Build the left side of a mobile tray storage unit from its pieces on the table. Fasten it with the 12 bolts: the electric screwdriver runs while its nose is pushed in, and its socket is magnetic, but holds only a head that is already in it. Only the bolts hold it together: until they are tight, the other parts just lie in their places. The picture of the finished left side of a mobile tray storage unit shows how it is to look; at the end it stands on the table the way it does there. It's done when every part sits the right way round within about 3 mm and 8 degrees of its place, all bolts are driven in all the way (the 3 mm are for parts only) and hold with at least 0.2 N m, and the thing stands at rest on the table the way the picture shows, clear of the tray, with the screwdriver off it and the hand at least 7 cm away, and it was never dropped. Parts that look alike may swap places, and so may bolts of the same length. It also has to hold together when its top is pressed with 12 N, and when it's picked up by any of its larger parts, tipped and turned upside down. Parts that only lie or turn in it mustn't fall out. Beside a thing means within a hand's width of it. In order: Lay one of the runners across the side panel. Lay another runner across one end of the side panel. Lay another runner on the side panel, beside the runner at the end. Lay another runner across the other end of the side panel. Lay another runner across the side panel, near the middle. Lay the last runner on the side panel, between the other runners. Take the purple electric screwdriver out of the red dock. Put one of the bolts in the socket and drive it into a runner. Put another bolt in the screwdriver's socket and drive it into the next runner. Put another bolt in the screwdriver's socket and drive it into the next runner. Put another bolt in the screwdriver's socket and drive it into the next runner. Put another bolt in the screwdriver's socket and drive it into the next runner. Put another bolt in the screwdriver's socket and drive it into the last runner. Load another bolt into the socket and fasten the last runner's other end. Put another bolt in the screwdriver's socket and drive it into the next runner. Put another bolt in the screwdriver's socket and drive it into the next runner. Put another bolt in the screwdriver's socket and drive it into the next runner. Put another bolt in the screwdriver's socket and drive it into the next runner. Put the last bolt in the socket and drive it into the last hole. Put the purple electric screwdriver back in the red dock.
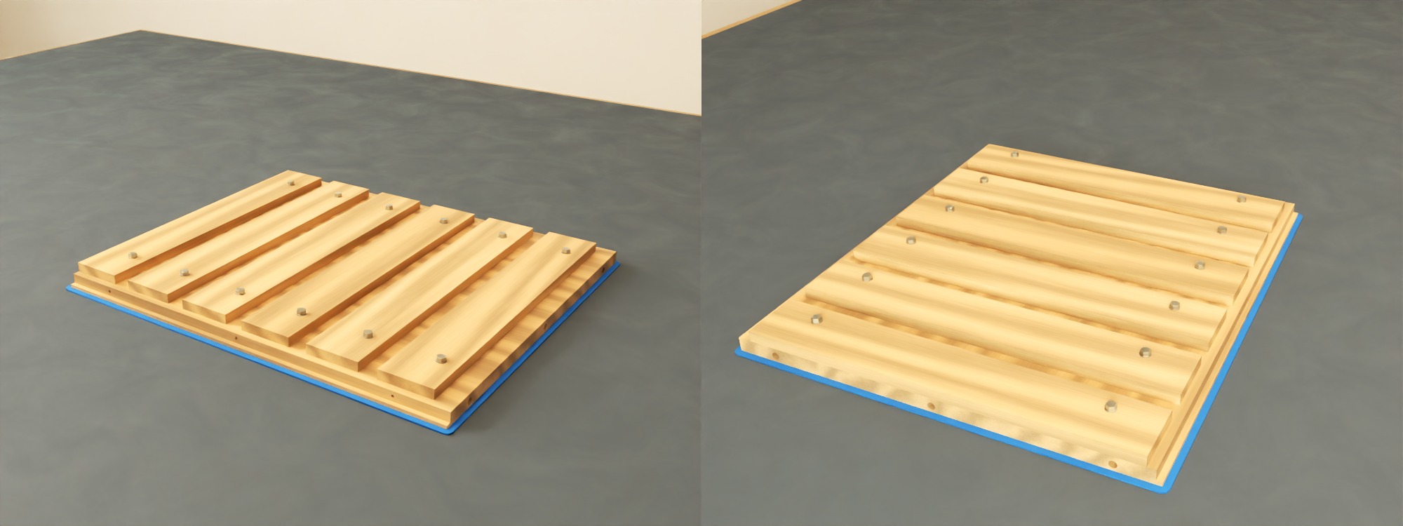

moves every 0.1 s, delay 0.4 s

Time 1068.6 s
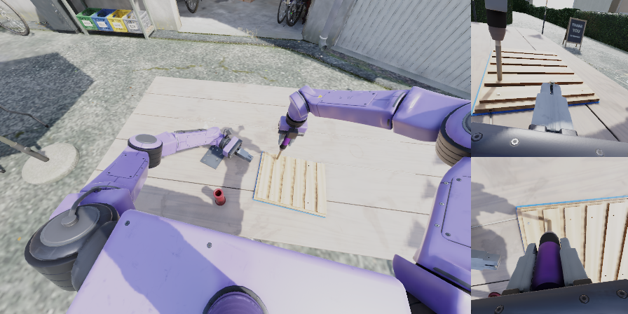C559 R550635349502600500599498486031e591542285 L517655339584511447447500415002e428600317

hold
hold
hold
hold
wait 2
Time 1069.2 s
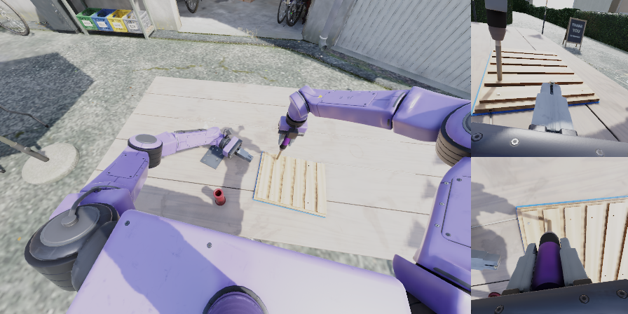C559 R551635349502600500599498485031e591542285 L517655339584511447447500415002e428600317

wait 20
R500503500
R500501500
R500497500
R500492500
R496480498
R491464496
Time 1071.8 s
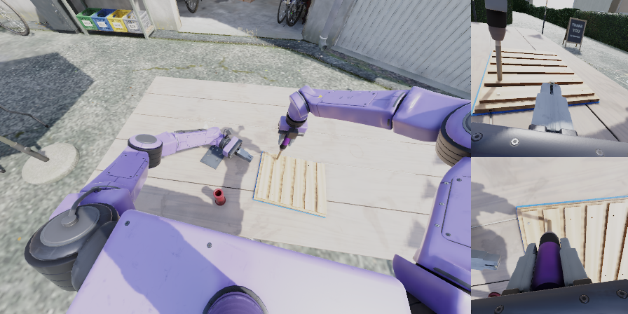C559 R551635349502600500599498485031e591542285 L517655339584511447447500415002e428600317

R480450493 L500499499
R471444490
R465443489
R463445489
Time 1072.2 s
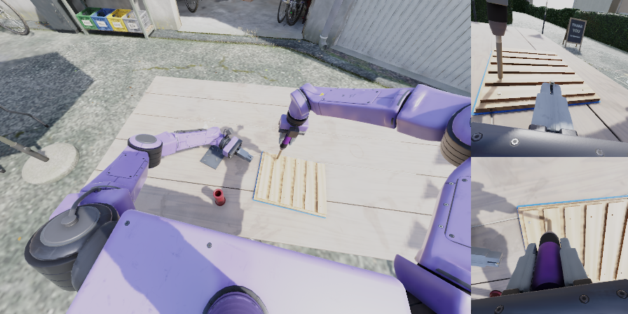C560 R549630348502600500599498485031e591539283 L517655339584511447447500415002e428600316

R460457488e478477494
R455471486
R451491485
R450506486
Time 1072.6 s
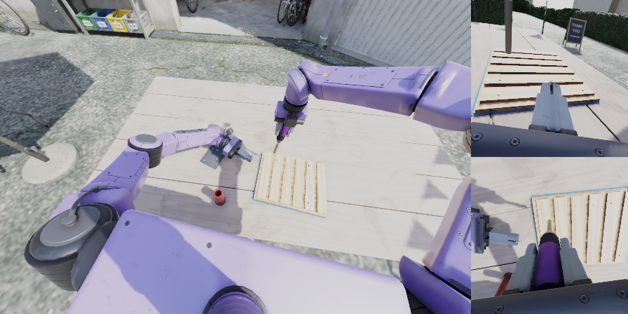C559 R540611345502600501599498485031e587530280 L517655339584511447447500415002e428600316

R459513488
R470512491
R484507494
hold
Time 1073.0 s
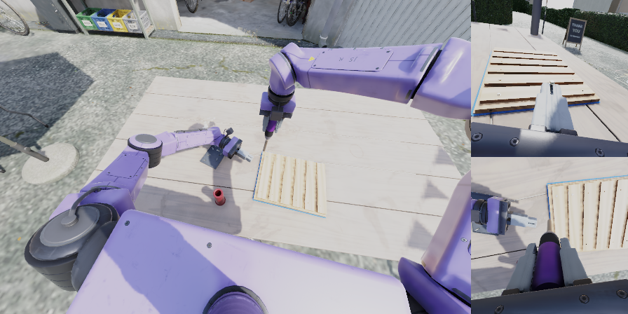C559 R524605341502600500599498485031e579526281 L517655339584511447447500415002e428600316

hold
hold
R500499500
hold
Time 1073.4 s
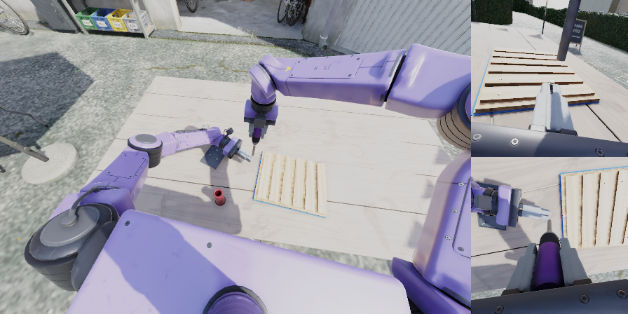C559 R516608338502600500599498485031e575527283 L517655339584511447447500415002e428600316

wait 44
R500501500
R501503501
R501509502
R501514504
R501516504
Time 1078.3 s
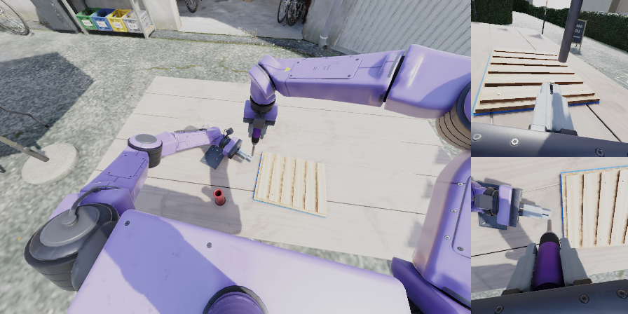C559 R516608338502600500599498485031e575527283 L517655339584511447447500415002e428600316

R501515503
R501511501
R500509500
R500507499
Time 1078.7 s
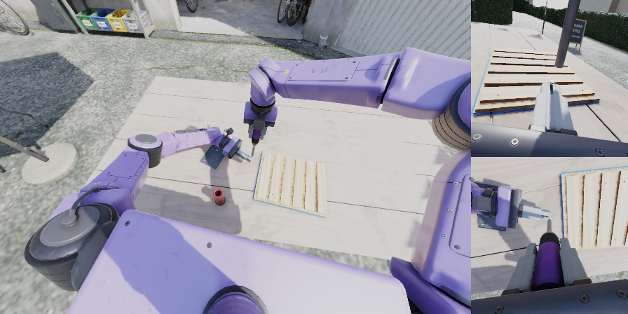C559 R516612339502600500599498485031e574529285 L517655339584511447447500415002e428600316

R500506500
R500506500
R500505500
hold
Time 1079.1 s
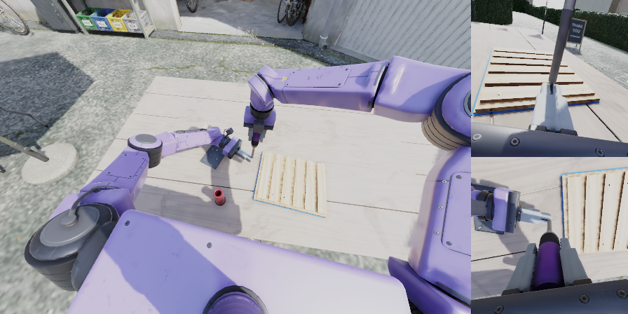C559 R517616340502600500599498485031e574531286 L517655339584511447447500415002e428600316

hold
hold
hold
hold
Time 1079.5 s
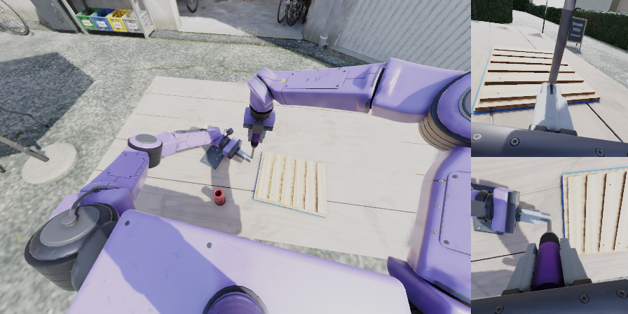C560 R517617340502600500599498485031e574531286 L517655339584512447447500415002e428600316

R500500499
R500499499
R500497499
hold
hold
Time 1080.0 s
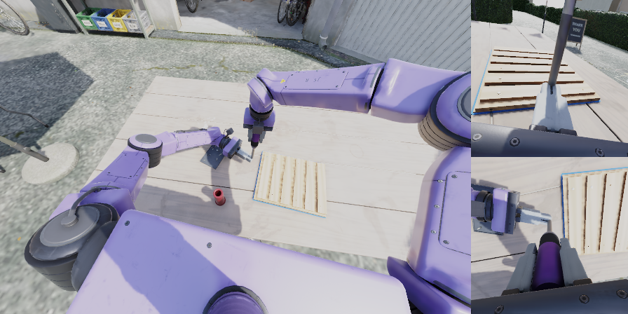C559 R517617340502600500599498485031e574531286 L517655339584512447447500415001e428600316

hold
hold
hold
hold
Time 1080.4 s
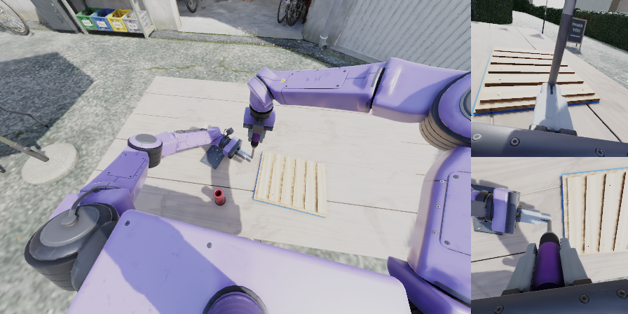C559 R517616340502600501599498485031e574531286 L517655339584511447447500415001e428600316

hold
hold
hold
hold
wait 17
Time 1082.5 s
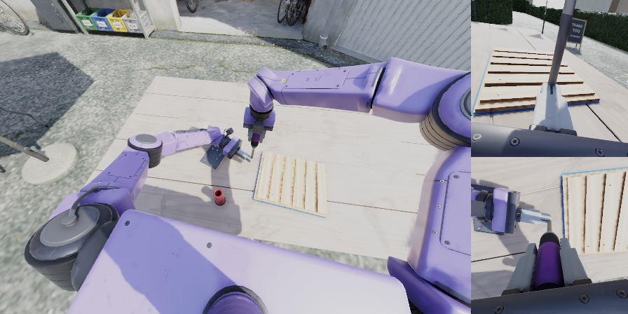C559 R517616340502600501599498485031e574531286 L517655339584511447447500415001e428600316

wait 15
L500499500500500500519
hold
hold
hold
R500498500 L499500500
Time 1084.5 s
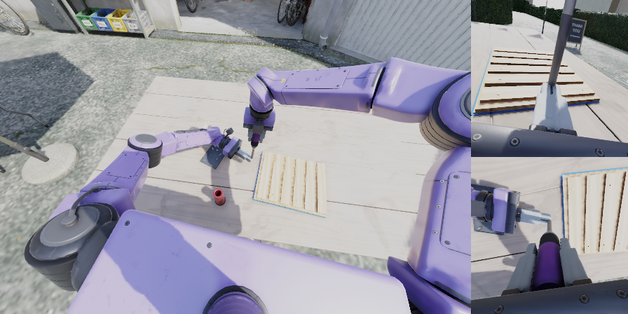C559 R517616340502600501599498485031e574531286 L517655339584511447447500415001e428600316

R501492500 L493500504
R504485500 L485499509501500502500
R517487502 L476502515507502511500
R533496503 L469506519514505521500
R548507504 L465510521521507529500e485459512
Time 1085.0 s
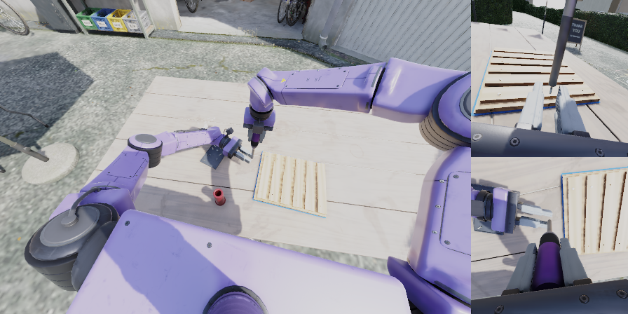C559 R517616340502600500599498485031e574531286 L517655339584511447447500415020e428600316

R557514505 L463513523525508534487
R559517506 L463513524528509535500
R559518505 L461512525529509536500
R557517505 L460511527530509535500e499452508
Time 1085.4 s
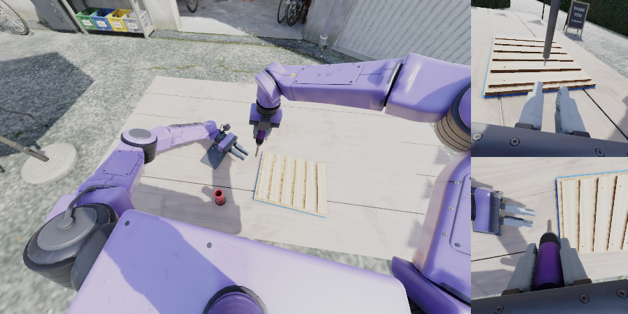C559 R525614341502600501599498485031e581530283 L508656345578532446443500418020e425592319

R556516505e525508489 L459509528530509534500
R550515505 L459508528531509533500e507456503
R544511505e516504493 L459506528532509533500
R531509503 L459506528533509532500e518457501
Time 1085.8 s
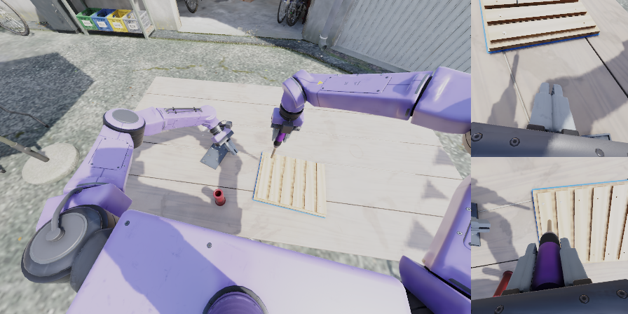C559 R545621343502600500599498485031e591533280 L495661353551575458435501424005e422576322

R521505502 L461504529533509530500
R511503501 L465502527531508526500
L470501523527507522500
L478499517520505516500e525480498
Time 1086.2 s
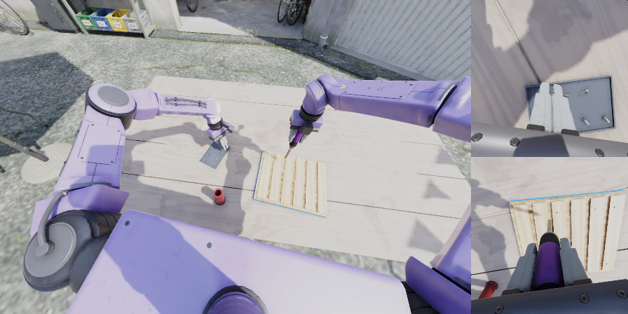C560 R560624344502600500599499485031e598535277 L481662362515598486427501432005e425560323

L485499511514503511500
L492499506508502506500
hold
hold
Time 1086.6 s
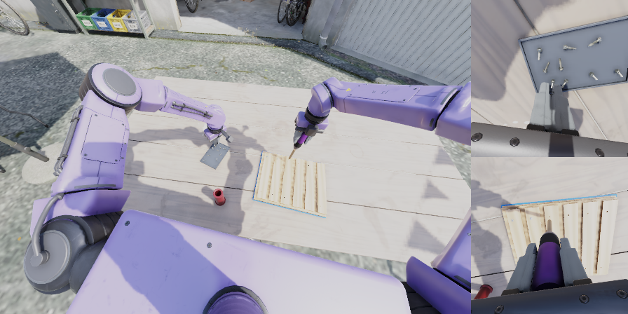C559 R563626345502600500599498485031e599535277 L471664371488598518421502439005e434550323

L500500499
hold
hold
hold
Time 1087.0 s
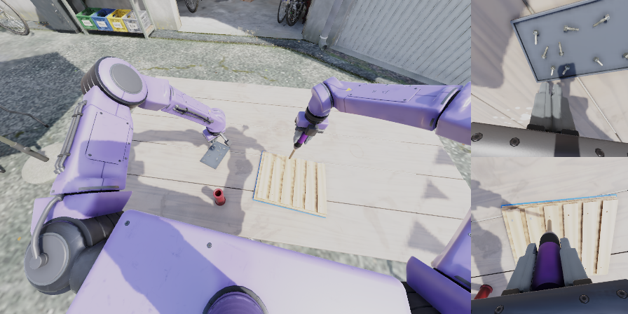C559 R563626345502600500599498485031e599535277 L469663372484595525420502440005e437549322

hold
hold
hold
hold
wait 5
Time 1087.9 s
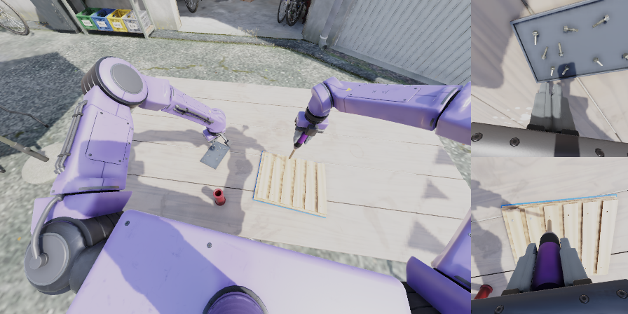C559 R563626345502600500599498485031e599535277 L469663372484595525420502440005e437549322

hold
hold
hold
hold
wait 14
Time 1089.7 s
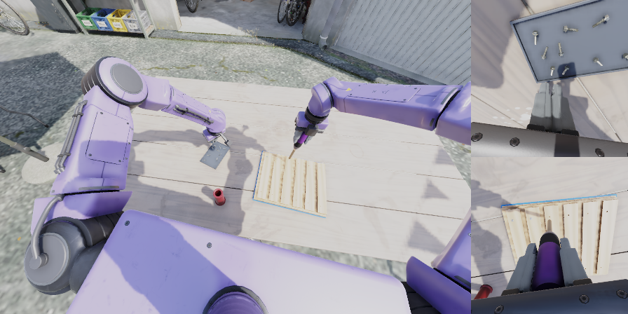C559 R563626345502600500599498485031e599535277 L469663372484595525420502440005e437549322

hold
hold
hold
hold
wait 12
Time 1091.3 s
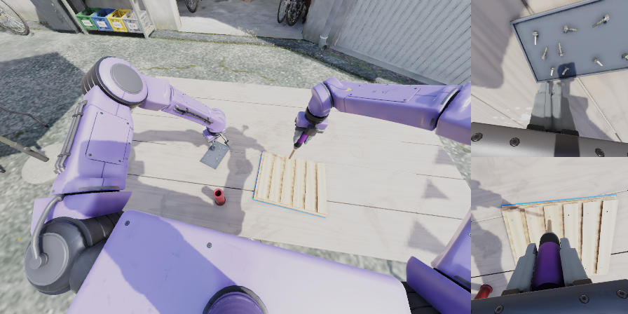C559 R563626345502600500599498485031e599535277 L469663372484595525420502440005e437549322

hold
hold
hold
hold
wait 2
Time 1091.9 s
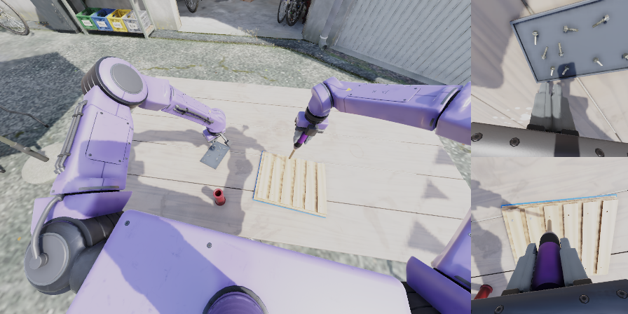C559 R563626345502600500599498485031e599535277 L469663372484595525420502440005e437549322

hold
hold
hold
hold
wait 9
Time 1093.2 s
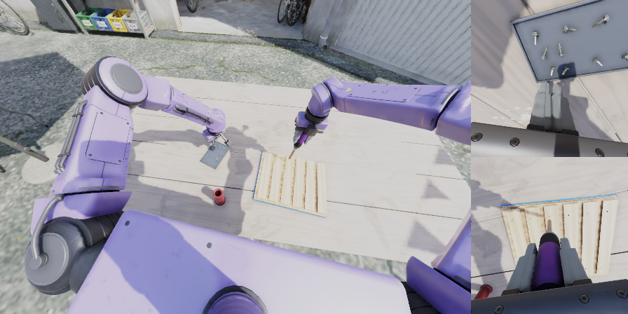C559 R563626345502600500599498485031e599535277 L469663372484595525420502440005e437549322

hold
hold
hold
hold
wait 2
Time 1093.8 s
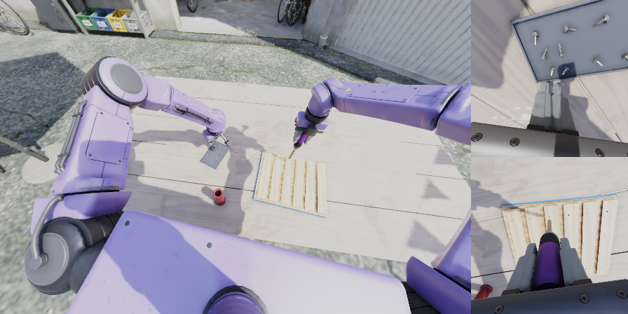C559 R563626345502600500599498485031e599535277 L469663372484595525420502440005e437549322

hold
hold
hold
hold
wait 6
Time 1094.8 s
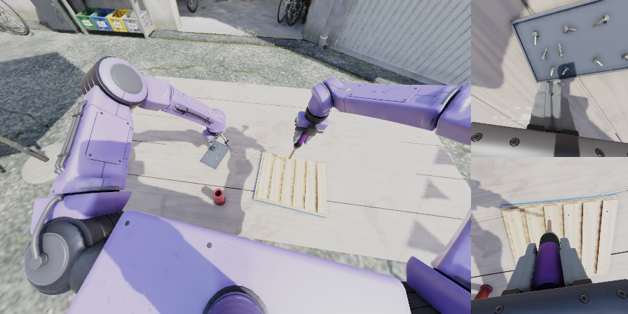C559 R563626345502600500599498485031e599535277 L469663372484595525420502440005e437549322

hold
hold
hold
hold
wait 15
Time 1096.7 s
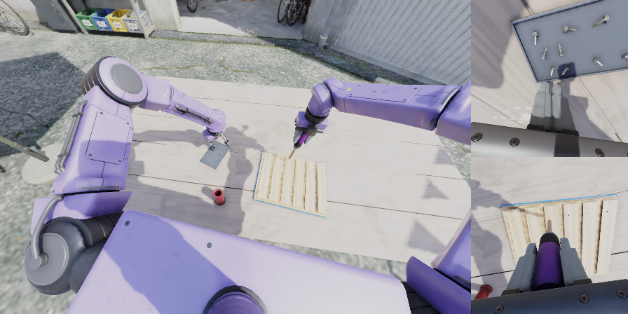C559 R563626345502600500599498485031e599535277 L469663372484595525420502440005e437549322

hold
hold
hold
hold
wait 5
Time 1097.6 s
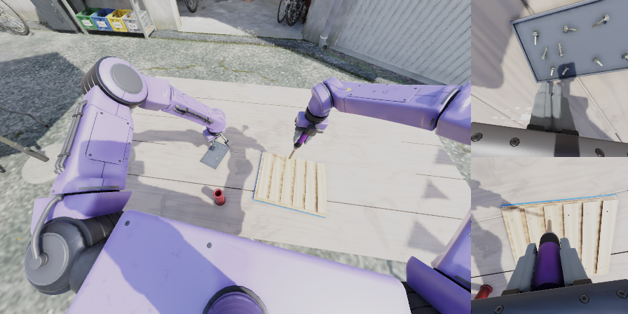C559 R563626345502600500599498485031e599535277 L469663372484595525420502440005e437549322

hold
hold
hold
hold
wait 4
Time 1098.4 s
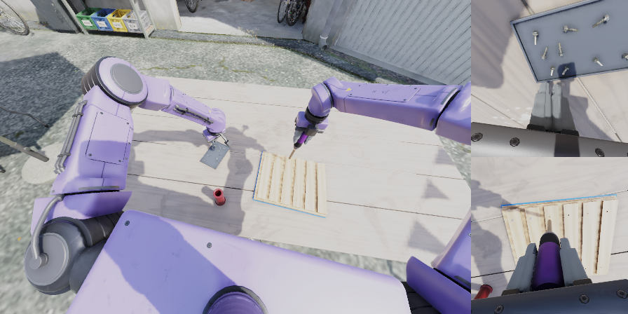C559 R563626345502600500599498485031e599535277 L469663372484595525420502440005e437549322

hold
hold
hold
hold
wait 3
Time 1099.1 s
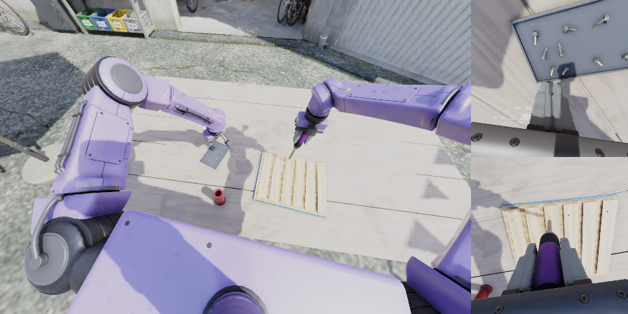C559 R563626345502600500599498485031e599535277 L469663372484595525420502440005e437549322

hold
hold
hold
hold
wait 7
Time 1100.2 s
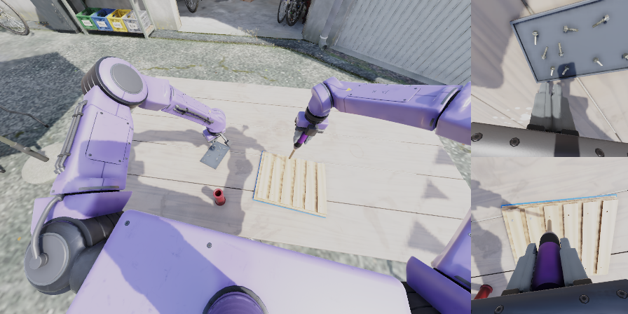C559 R563626345502600500599498485031e599535277 L469663372484595525420502440005e437549322

hold
hold
hold
hold
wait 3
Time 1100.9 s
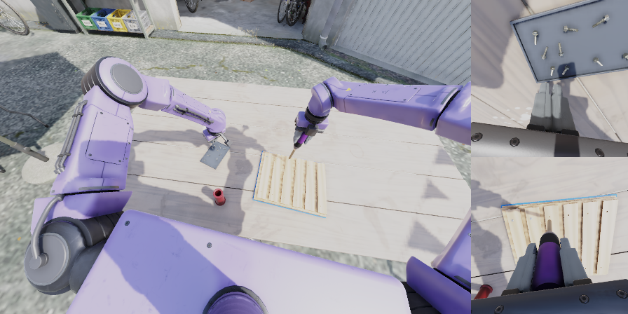C559 R563626345502600500599498485031e599535277 L469663372484595525420502440005e437549322

hold
hold
hold
hold
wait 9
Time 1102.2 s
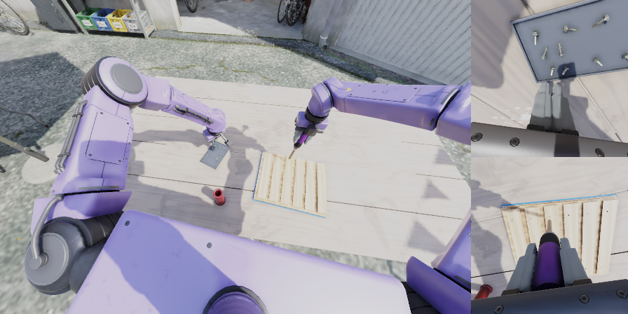C559 R563626345502600500599498485031e599535277 L469663372484595525420502440005e437549322

hold
hold
hold
hold
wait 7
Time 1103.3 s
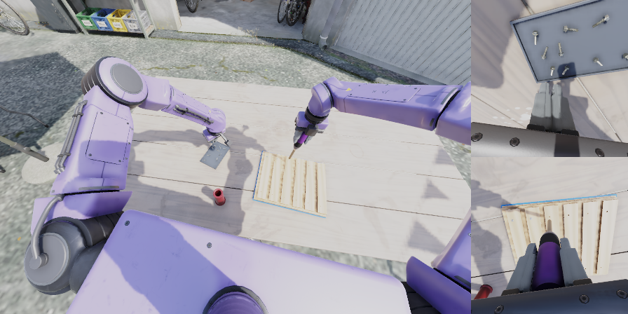C559 R563626345502600500599498485031e599535277 L469663372484595525420502440005e437549322

hold
hold
hold
hold
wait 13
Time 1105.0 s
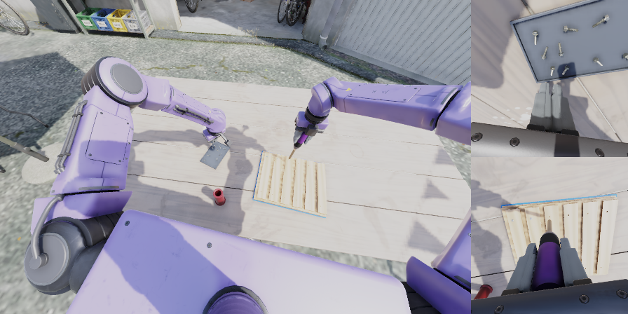C559 R563626345502600500599498485031e599535277 L469663372484595525420502440005e437549322

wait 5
L500501500
R500501500 L500504500500499500500
R500504500 L500508499500497500500
R501508502 L500514499500495501500
R501511502 L500518499500495501500
R501510503 L500517500500496500500
R500509501 L500512499
R500506500 L501506498
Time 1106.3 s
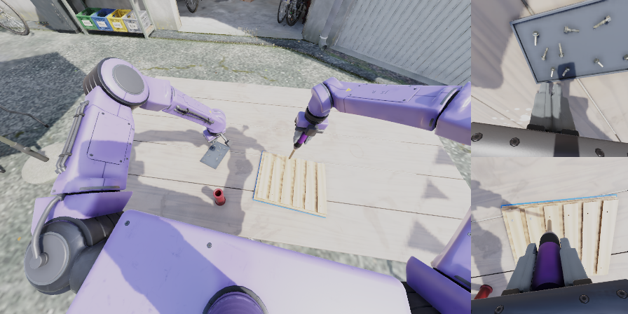C559 R563627345502600500599498485031e599536277 L469665372483595525421502439005e438550323

R500505499 L502502496
R500504500 L503501495
R500503500 L504500495
R500502500 L504500496e500501500
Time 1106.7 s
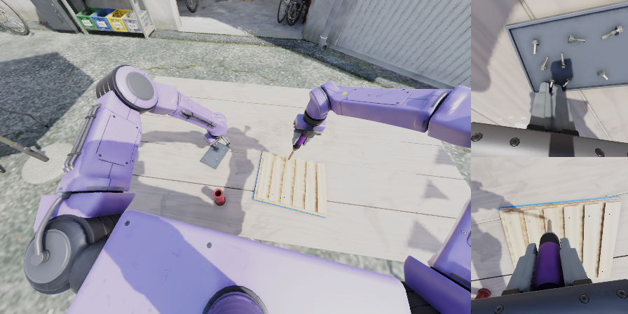C560 R563630346502600500599498485031e598538278 L469670372482595524424502435005e440553323

R500501500 L504499496
L503499496
L503499495
L503500497497500498500
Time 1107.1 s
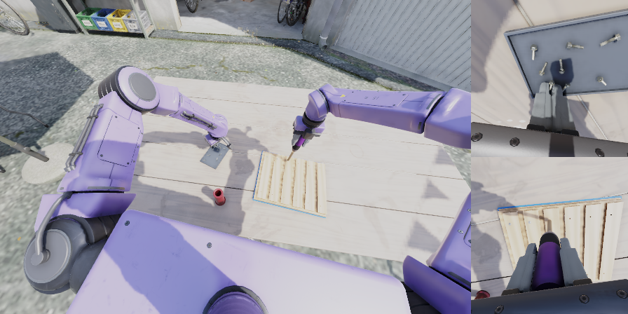C559 R563632346502600500599498485031e598539279 L470671371482595524424502435005e442553323

L502501498495500496500
L501502499493500495500
L499503499493500494500
L499502500493500494500
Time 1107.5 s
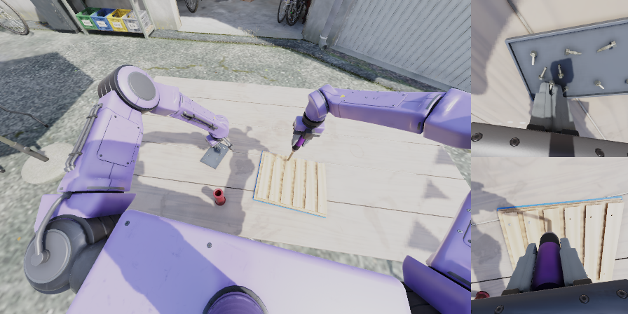C559 R563632346502600500599498485031e598539279 L471670369482595524424502435005e442553323

L499502500493500494500
L500502500493500494500
L500502500493500494500
L500502500494500494500
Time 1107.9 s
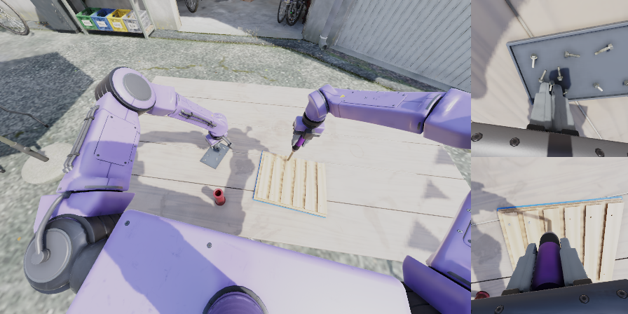C560 R563632346502600500599498485031e598539279 L471671369487598517424501435005e436555324

L499502500495500495500
hold
L499502500498500498500
hold
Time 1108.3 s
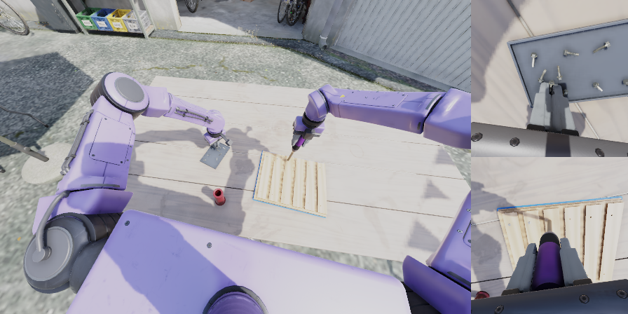C559 R563632346502600500599498485031e598539279 L471671369494599509424501435005e432559324

hold
hold
hold
hold
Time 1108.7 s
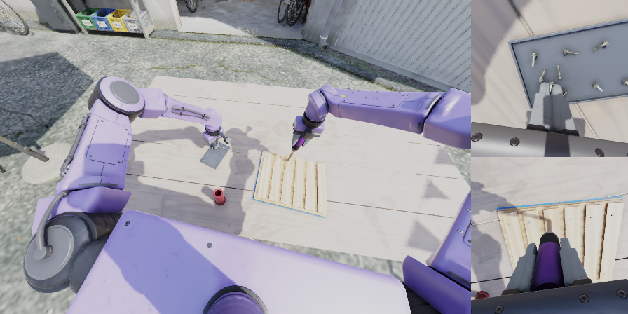C559 R563632346502600500599498485031e598539279 L471671369498600505424502435005e429560324

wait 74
L500501500500500501495
hold
R500501500
R500502500
R500504500
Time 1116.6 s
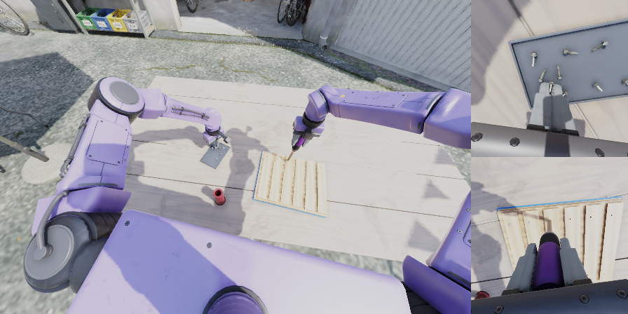C559 R563632346502600500599498485031e598539279 L471671369499600504424502435005e429560324

R500505500
R500507500
L500494499499500499500
L502486498498499498500
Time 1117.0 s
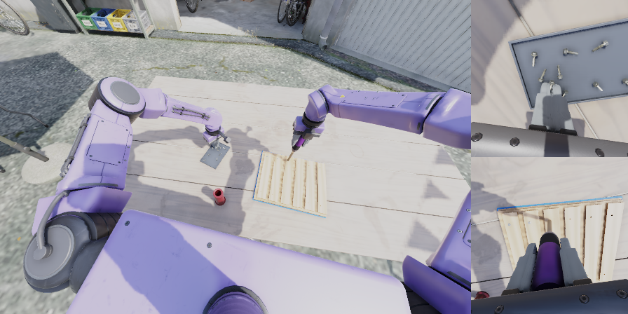C559 R563632346502600500599498485031e598539279 L471671369498600504424501435002e430560324

L513482491491498492500
R500504500 L527483482482496485500e483511498
L540488473474493477500
L546489469470492471500
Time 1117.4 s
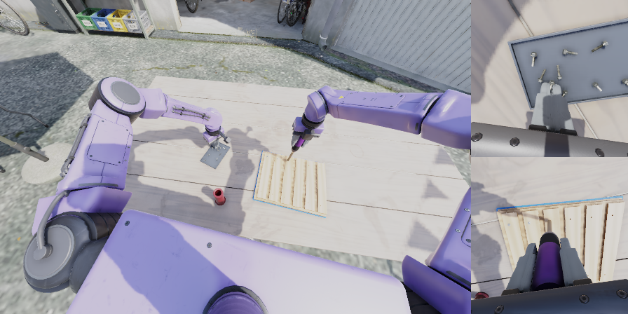C559 R563633346502600500599498485031e598539280 L471671369499600504424501435002e429559324

L548491467468491468500
R500505500 L549488467468491466500e491545496
R500505500 L549487468469491465500
L549485469470491465500
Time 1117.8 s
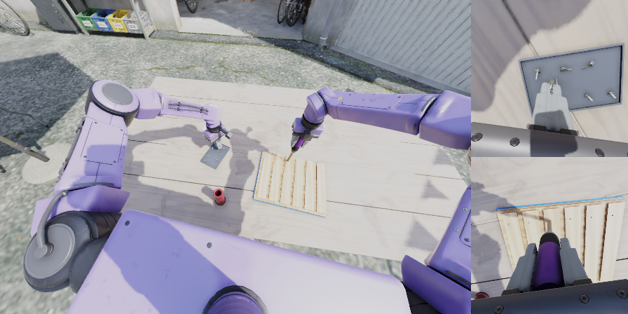C559 R563635346502600500599498485031e598541281 L480667363516598485428501431002e424567324

L548484471471491464500
L547484472472491464500
R500505500 L542487476475492467500
L536488480479493471500
